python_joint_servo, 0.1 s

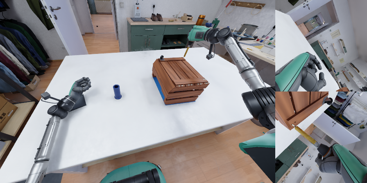R joints 66 55 -26 61 89 -34 -125, 746 -541 1064, 87 -49 -12, 47 87 -14, 0, tips 34 64 102, 20 39 66, 5 38 66, -10 34 62, -22 32 59. L joints 21 12 -2 83 113 -38 0, 622 134 875, 25 -95 19, -97 -26 0, 1, tips 17 -35 107, 18 -59 108, 6 -44 74, -10 -40 66, -21 -39 60. Torso joints 197. Base. Head -14 37. Camera 162 -20 1243, 65 -19 -74, -23 -97 4
right.servo_j([1.144, 0.962, -0.449, 1.069, 1.558, -0.587, -2.185])
right.gripper.move(0.000)
right.move_thumb(0.034, 0.064, 0.102)
right.move_index(0.020, 0.039, 0.066)
right.move_middle(0.005, 0.038, 0.066)
right.move_ring(-0.010, 0.034, 0.062)
right.move_little(-0.022, 0.032, 0.059)
left.servo_j([0.367, 0.214, -0.029, 1.440, 1.972, -0.659, 0.004])
left.gripper.move(0.001)
left.move_thumb(0.017, -0.035, 0.107)
left.move_index(0.018, -0.059, 0.108)
left.move_middle(0.006, -0.044, 0.074)
left.move_ring(-0.010, -0.040, 0.066)
left.move_little(-0.021, -0.039, 0.060)
torso.move(0.197)
base.move(0.000, 0.000, 0.000)
head.move(-0.240, 0.652)

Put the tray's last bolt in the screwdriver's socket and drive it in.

right.servo_j([1.144, 0.964, -0.447, 1.065, 1.562, -0.593, -2.192])
right.move_thumb(0.034, 0.065, 0.102)
right.move_index(0.021, 0.047, 0.057)
right.move_middle(0.005, 0.047, 0.058)
right.move_ring(-0.011, 0.044, 0.054)
right.move_little(-0.022, 0.039, 0.048)
left.servo_j([0.367, 0.214, -0.029, 1.441, 1.972, -0.658, 0.005])
left.move_ring(-0.010, -0.040, 0.065)
